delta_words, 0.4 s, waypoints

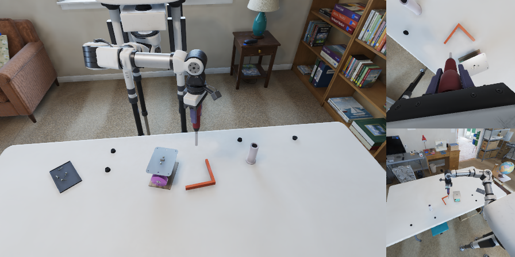R 7 557 657, 1 100 0, -41 0 -91, 37. Base. Camera 851, -1 69 73, 100 1 0

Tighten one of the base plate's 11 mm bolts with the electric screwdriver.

R left 97 down 3 near 21 close 36 B500500500
